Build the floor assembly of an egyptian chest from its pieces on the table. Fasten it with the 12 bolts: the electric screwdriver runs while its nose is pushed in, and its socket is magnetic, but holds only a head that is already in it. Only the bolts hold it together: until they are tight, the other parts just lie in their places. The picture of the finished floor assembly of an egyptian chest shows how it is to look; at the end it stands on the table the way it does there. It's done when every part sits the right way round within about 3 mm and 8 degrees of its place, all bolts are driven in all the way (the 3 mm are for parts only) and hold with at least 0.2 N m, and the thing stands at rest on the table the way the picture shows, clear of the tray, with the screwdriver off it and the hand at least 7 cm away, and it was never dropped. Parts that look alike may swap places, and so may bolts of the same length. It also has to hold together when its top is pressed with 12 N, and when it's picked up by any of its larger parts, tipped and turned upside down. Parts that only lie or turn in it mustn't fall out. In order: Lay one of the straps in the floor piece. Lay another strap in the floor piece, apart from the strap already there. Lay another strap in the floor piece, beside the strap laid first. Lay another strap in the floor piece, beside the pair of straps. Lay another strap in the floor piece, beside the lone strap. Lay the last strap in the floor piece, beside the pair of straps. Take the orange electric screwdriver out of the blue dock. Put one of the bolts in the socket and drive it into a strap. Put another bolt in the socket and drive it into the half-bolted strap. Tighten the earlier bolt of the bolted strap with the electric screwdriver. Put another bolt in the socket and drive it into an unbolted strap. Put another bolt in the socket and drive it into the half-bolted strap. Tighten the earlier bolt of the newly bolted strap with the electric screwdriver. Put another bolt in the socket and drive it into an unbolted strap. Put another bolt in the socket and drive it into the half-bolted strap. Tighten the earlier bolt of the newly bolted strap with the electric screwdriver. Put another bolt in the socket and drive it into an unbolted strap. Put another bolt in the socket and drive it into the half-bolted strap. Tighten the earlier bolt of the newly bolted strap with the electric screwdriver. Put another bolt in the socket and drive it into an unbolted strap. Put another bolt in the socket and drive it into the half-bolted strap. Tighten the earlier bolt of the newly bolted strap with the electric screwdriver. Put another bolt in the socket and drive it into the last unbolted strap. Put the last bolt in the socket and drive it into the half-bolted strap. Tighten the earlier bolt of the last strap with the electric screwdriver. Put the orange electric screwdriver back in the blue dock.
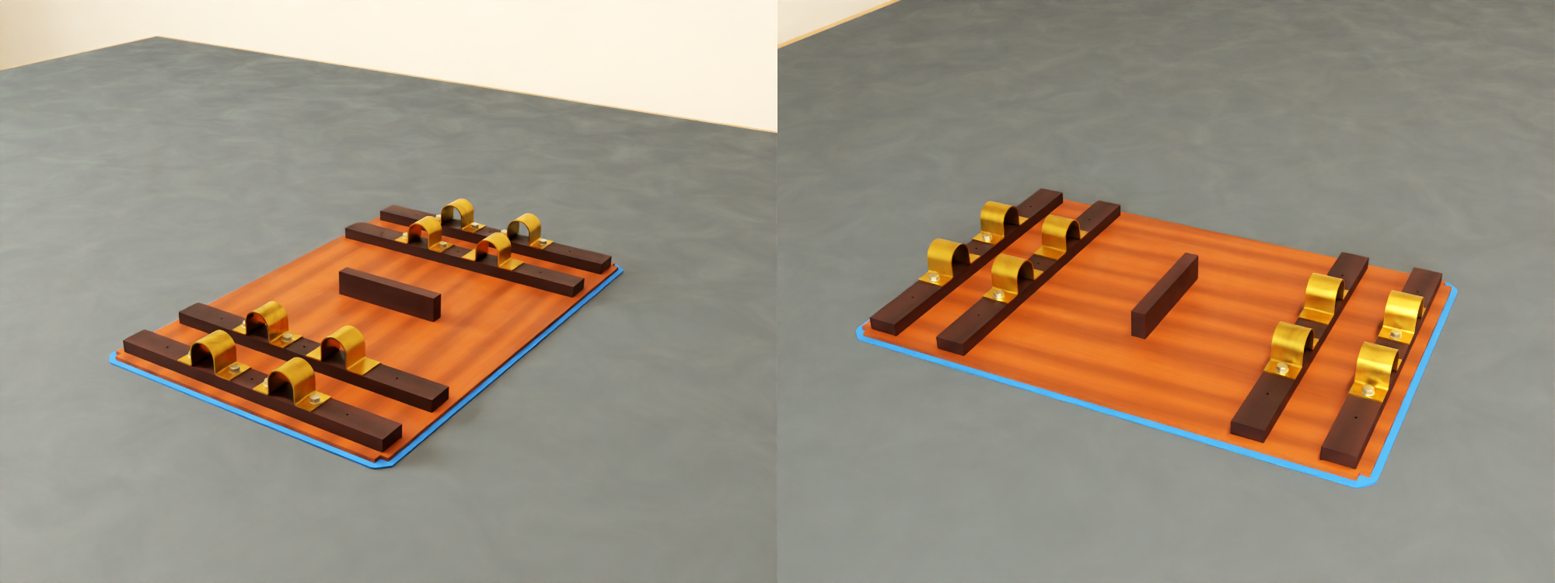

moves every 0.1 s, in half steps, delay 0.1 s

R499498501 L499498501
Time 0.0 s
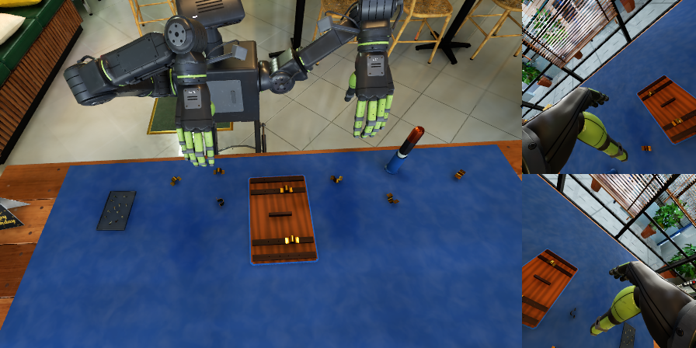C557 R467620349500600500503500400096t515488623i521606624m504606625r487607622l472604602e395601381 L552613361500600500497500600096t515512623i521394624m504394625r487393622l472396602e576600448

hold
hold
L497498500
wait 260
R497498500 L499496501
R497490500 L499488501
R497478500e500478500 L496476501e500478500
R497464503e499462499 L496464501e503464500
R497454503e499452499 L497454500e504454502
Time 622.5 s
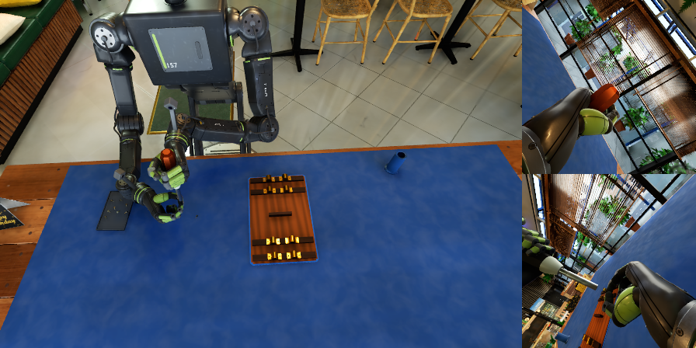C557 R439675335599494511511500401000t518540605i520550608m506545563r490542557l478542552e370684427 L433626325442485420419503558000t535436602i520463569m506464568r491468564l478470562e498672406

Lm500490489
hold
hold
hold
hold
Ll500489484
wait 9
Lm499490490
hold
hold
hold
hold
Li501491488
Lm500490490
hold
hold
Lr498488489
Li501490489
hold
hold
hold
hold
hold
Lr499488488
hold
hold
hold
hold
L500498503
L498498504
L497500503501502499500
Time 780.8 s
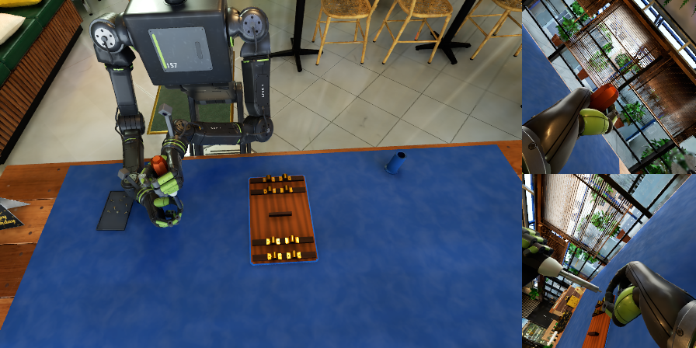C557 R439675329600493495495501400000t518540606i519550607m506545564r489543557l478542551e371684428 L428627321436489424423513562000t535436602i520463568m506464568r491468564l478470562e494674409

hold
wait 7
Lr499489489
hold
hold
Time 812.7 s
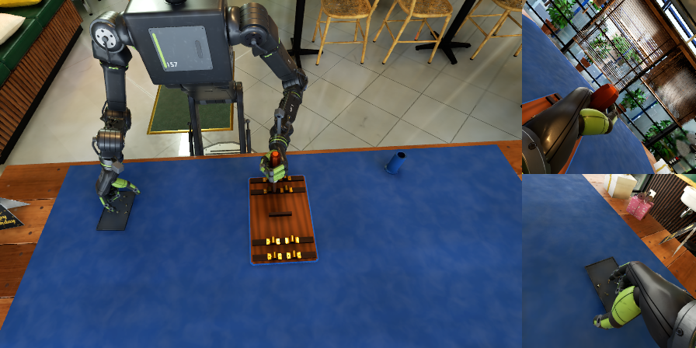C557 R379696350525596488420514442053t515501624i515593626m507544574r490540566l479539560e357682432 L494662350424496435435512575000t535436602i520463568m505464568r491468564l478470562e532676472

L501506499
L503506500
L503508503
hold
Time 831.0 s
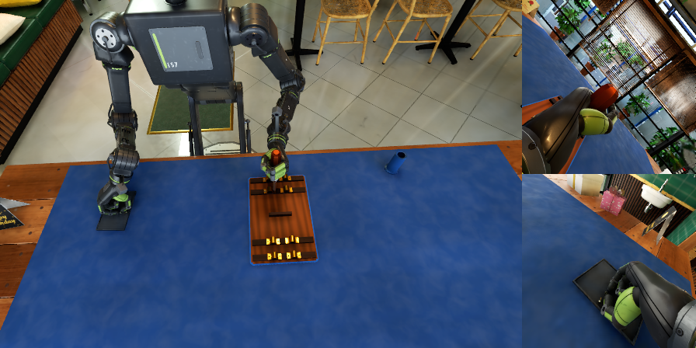C557 R373707344508597476405500469001t517535606i518559608m506544574r490540566l478539559e363683431 L495660350429496430430511570000t535436602i520463568m505464568r491468564l479470562e529677472

Rt501499501
Lm500490490
hold
R499502501t500504501i501495501
Li501490490
Ri500495500
Ri500496500
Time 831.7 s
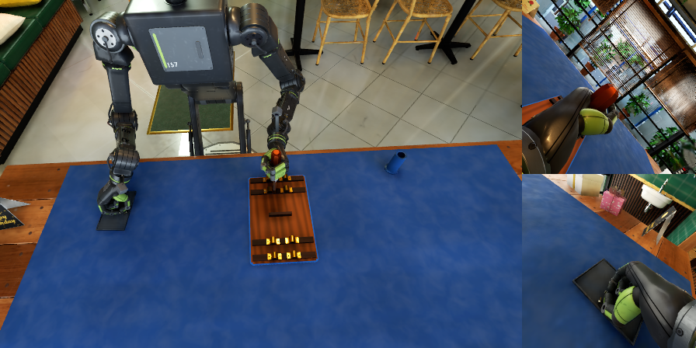C557 R372707344508597476405500469000t518539606i519554608m506544574r490540566l478539559e363683431 L495660350429496430430511570000t535436602i520462568m506464568r491468564l479470562e529677472

Rt499503500
hold
Rt500501500 Lr498489489
Rt500500499i500498499m500500499r500500499l501500499
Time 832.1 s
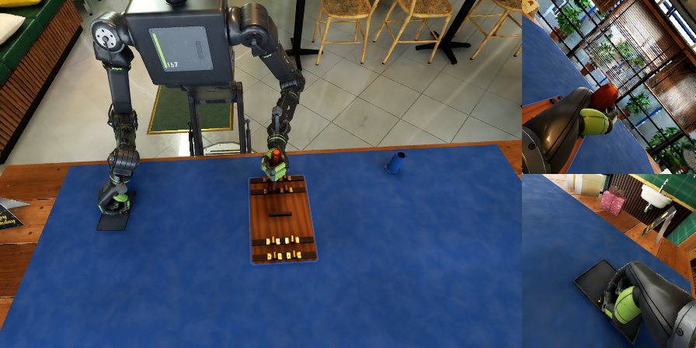C557 R373707344508597476405500469000t518540607i519553609m506544574r490540566l478539559e363683431 L495660350429496430430511570000t535436602i520462568m506464568r491468564l479470562e529677472

Rm500500498r500500498l501500498
Rm500500497
R500502500r500500498l500500498
hold
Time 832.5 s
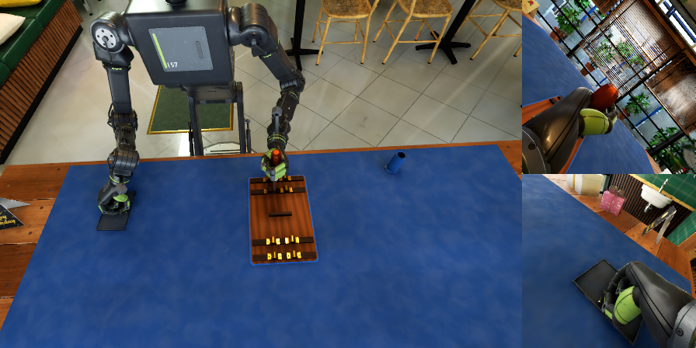C557 R372707344508597476405500469000t518539606i519552608m506544571r490540564l479539557e363683431 L495660350429496430430511570000t535436602i520462568m506464568r491468564l479470562e529677472

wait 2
Rm500500499
Re610524528 Li500491489
hold
Rt500502499 Lr499489489
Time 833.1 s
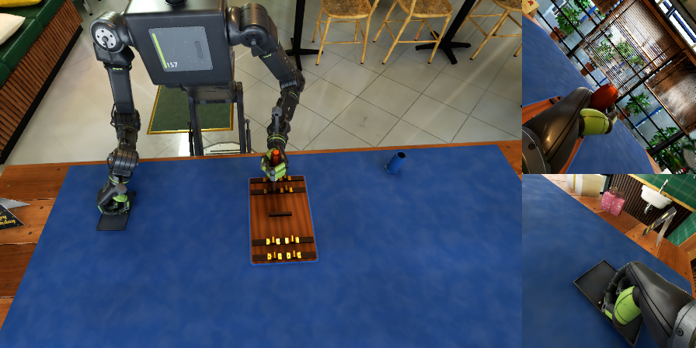C557 R372707343508597476405500468000t518539606i519552608m506544570r490540563l479539557e372686433 L495660349429496430430511570000t535436602i520462568m506464568r491468564l479470562e529677472

Ll499490485
hold
L497496500i501491489
hold
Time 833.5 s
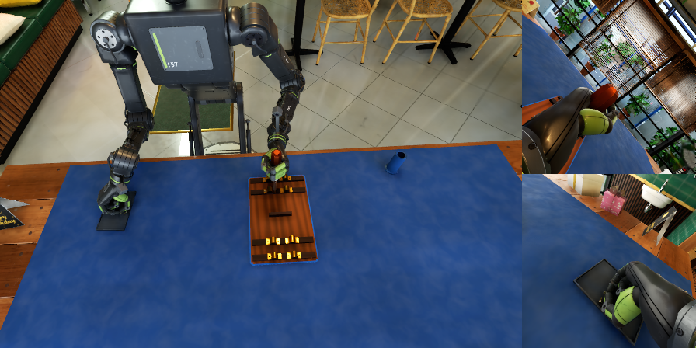C557 R373707344508597476405500468000t518539606i519552608m506544570r490540563l479539557e377686434 L495660350429496430430511570000t535436602i519462568m506464568r491468564l478470562e529677473

hold
R499500501
Re492500497
R499496501e485498495
Re482498495
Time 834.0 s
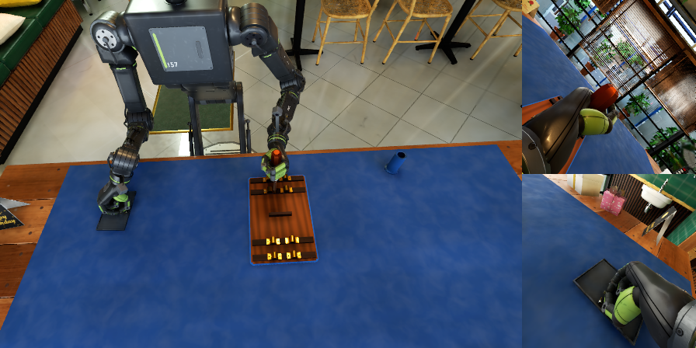C557 R373707344508597477405500469000t518539606i519552608m506544570r490540563l479539557e375686434 L495660349429496430430511570000t535436602i520463568m506464568r491468564l478470562e529677472

R497494500 Li502491489
Lm500491489
hold
hold
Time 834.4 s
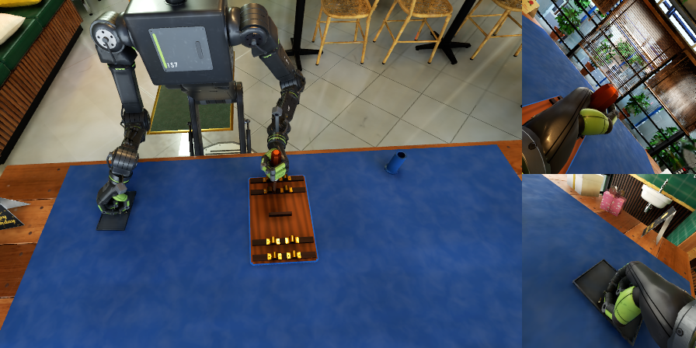C557 R372706344508597477405500469000t518539606i519552608m506544570r490540563l479539557e374686433 L495660349429496430430511570000t535436602i520463568m506464568r491468564l478470562e529677472

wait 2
Li501490490
Ll500489484
R500498500t501503498i501497498r500501499l500500499e492498497 Lm499490490
R500494500t501504498i501496498m500500497r500501497l500501498e483496494
R499488501e482494492
R499480501m500500497r500500497l500501498e482494490 Lm500490490
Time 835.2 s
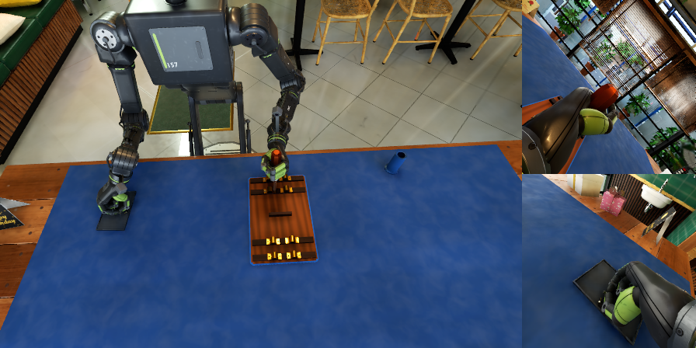C557 R372706344508597476405500469000t518539606i519552608m506544568r490541561l479540555e371685432 L495660349429496430430511570000t535436602i520462568m505464568r491468564l478470562e529677472

R499480501m500500497r500501497l500501498
R499484501l500501498
R499488501m500501498r500501498l500501498
hold
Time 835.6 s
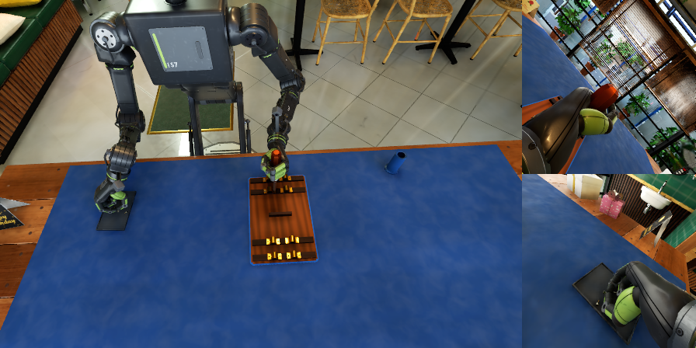C557 R372702344508597477405500469000t518539606i519552608m506544565r490542558l478541553e370685431 L495660349429496430430511570000t535436602i520462568m505464568r491468564l478470562e529677472

R500498500m500501499r500501499
Lr499489488
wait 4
Li500490489
hold
hold
hold
Rt501505498 Ll499490485
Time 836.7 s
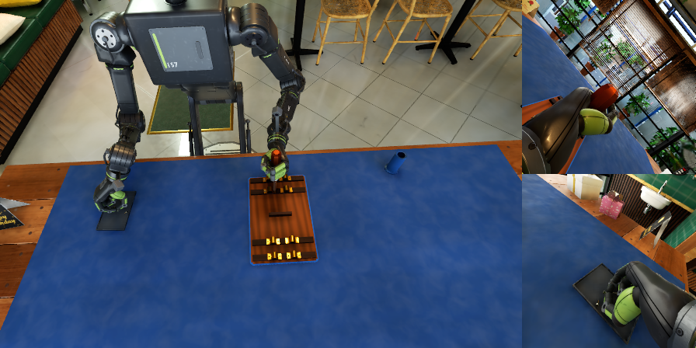C557 R373702344508597477405500469000t518539606i519552608m506545564r490543557l478542552e370685431 L495660349429496430430511570000t535436602i519462568m505464568r491468564l478470562e529677472

hold
Li501491489r499489489
R501498501500498500500 L499494501m500490491
R507494499499492499500 L499488501
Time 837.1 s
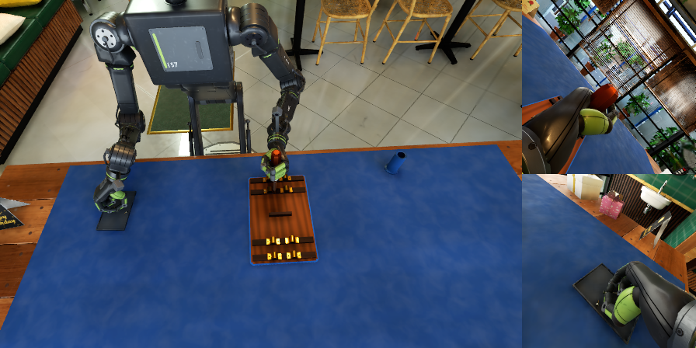C557 R373702344508597477405500468000t518539607i519552608m506545564r490543557l478542552e370685431 L495660349429496430430511570000t535436602i520463568m505464568r491468564l478470562e529677472

R517488498499482499500 L496480498
R530484494497470497500e480496502 L492466494i502490490
R544478491494458497500 L485452484e542482460
R554472487492448494500 L475440471500502497500
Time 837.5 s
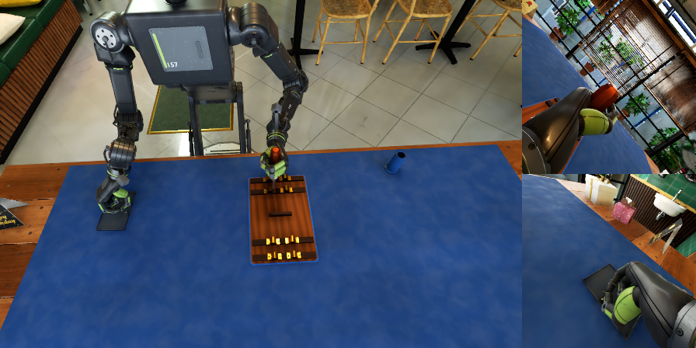C557 R378699343513596477412501453000t518539607i519552608m506545564r490543557l478542552e368685431 L494655348429496430430511570000t535436602i520462568m506464568r491468564l478470562e532676470

R563470485489442488500 L467432460r498489489e543480415
R567470483486442483500 L457426452499502499500m500490490e534482399
R568470485484444477500 L450424448
R570468483482448473500 L446424449500502497500l500489484e506482387
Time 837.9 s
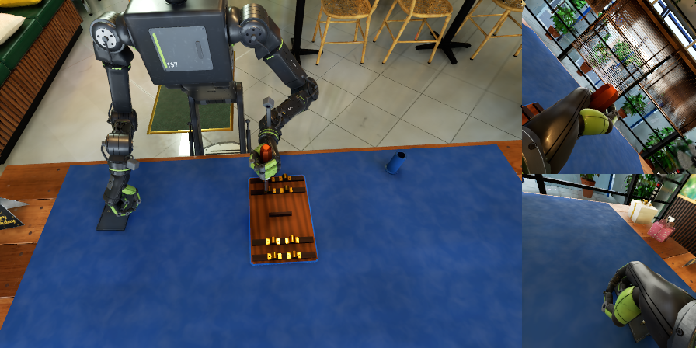C557 R393693339531592478439502421000t518539607i519552608m506545564r490543557l478542552e363683432 L486641339428495431431512571000t535436602i520462568m506464568r491468564l478470562e540673453

R571468482481452466500 L443424452e491480389
R570470481483458459500 L439426456500502497500e479480393
R568472482483464453500 L435426460497502497500i501491489e466482397
R567472483483470447500 L427426464
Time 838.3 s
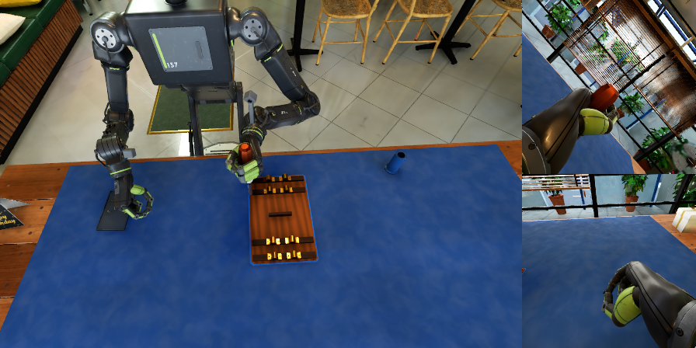C557 R410686335561578483470502405000t518539607i519552608m506545564r490543557l478542552e360682431 L474625328427495432432513572000t535436602i520462568m506464568r491468564l478470562e537670430

R563474485487474443500 L423432471e443480408
R561478486489480439500 L418436478500502497500m499490490
R560480485490484438500 L416442484497502497500e433480426
R558484486493488438500 L410450492497502497500
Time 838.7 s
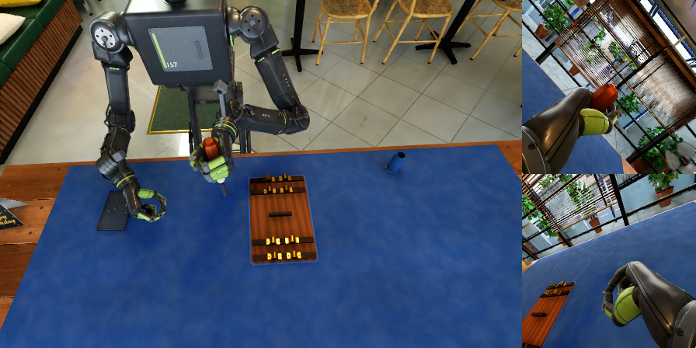C557 R425680332589544491489502401000t518539607i519552608m506545564r490543557l478542552e361682430 L457611321426495433433514573000t535436602i520463568m505464568r491468564l478470562e525666410

R553484486493492440500 L407454500499502499500e421484446
R546488490494496448500e537506492 L404458509499502499500e428476450
R536490491497498459500e527504491 L408466513499502499500e445468453
R524494496499500470500e524502494 L416474516499502499500r499488489e447472465
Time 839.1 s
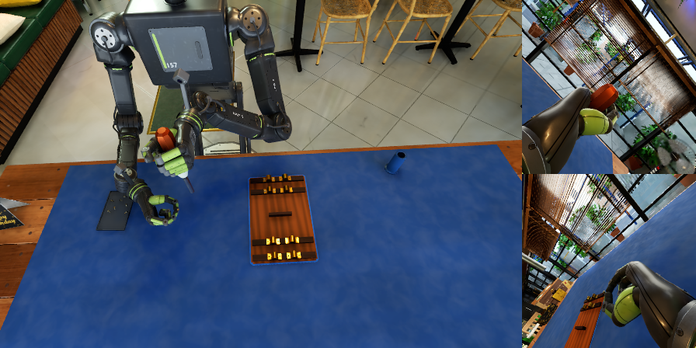C557 R436676329600505495495501400000t518540607i519552608m506545564r490543557l478542552e369684429 L436603321425494434434516574000t535436602i520463568m505464568r491468564l478470562e508662397

R516494499499500482500 L433482517500502497500m500490490
Re503500494 L453488514500502497500
R504496502500500497500 L473494509
L490496504
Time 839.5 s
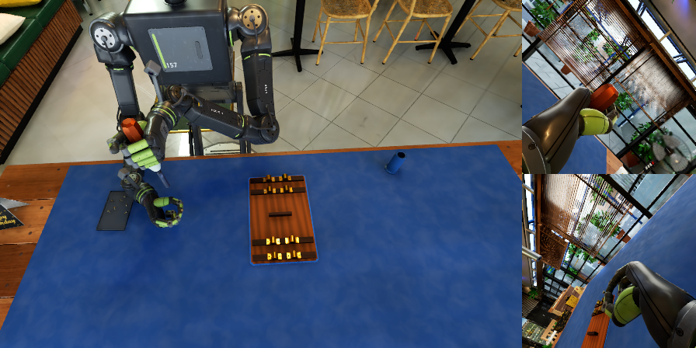C557 R439675328600494495495501400000t518540607i519552608m506545564r490543557l478542552e372684428 L423600324424494435435518574000t535436602i520463568m505464568r491468564l479470562e498658392

R501498501
L503496503i500490490
hold
L500496503l499490485
hold
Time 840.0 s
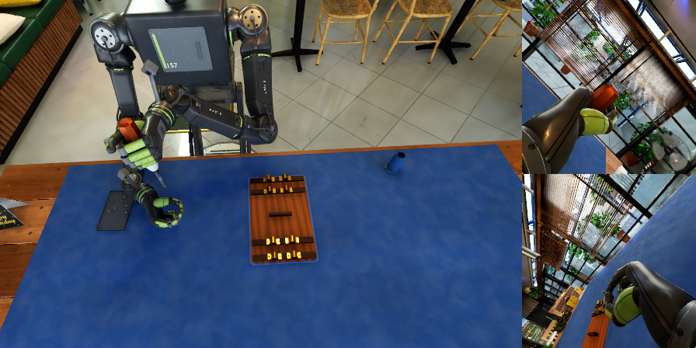C557 R439675328600493495495501400000t518540607i519552608m506545564r490543557l478542552e372684428 L422600324424494435435517574000t535436602i519462568m505464568r491468564l478470562e496658392

hold
Li501490490
hold
hold
hold
Li502491490
hold
hold
Ll500489485
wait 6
Lm500490490
hold
hold
Li501491489
hold
hold
hold
hold
L503500503l499490485
L504510502501504501500
L507526499503508503500e527512513
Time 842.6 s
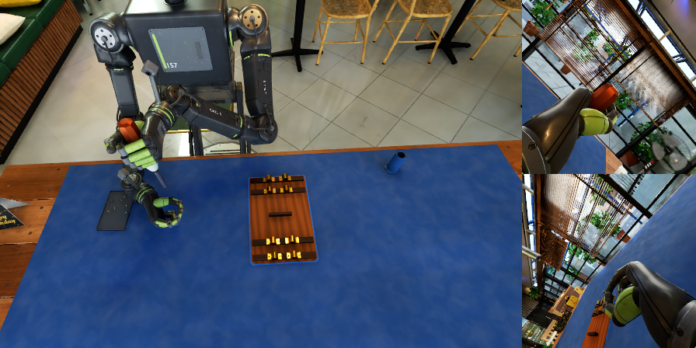C557 R439675328600493495495501400000t518540607i519552608m506545564r490543557l478542552e372684428 L422600324424494436436517575000t535436602i520463568m506464568r491468564l478470562e496658392

L511546497504514504500i500490490
L514560498504518507500e546528531
L517568495505520509500
L517566495506520506500
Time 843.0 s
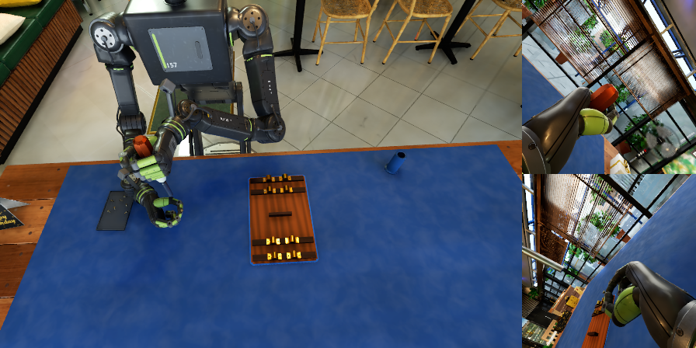C557 R439675328600493495495501400000t518540607i519552608m506545564r490543557l478542552e372684428 L425613323417491446445511583000t535436602i519462568m506464568r491468564l478470562e505665399

L511558497504516504500e536518529
L507548499503510503500
L501536501i501491490
L499524501501502499500
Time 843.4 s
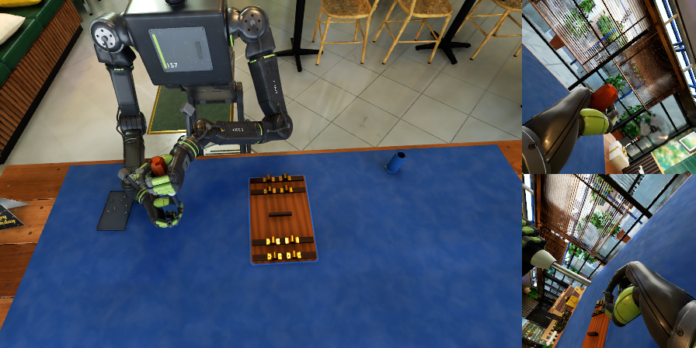C557 R439675328600493495495501400000t518540607i519552608m506545564r490543557l478542552e372684428 L427624323413489452451508587000t535436602i519462568m506464568r491468564l478470562e510668404

L497514503
L500506503i502491490
L500502503
Le503498497
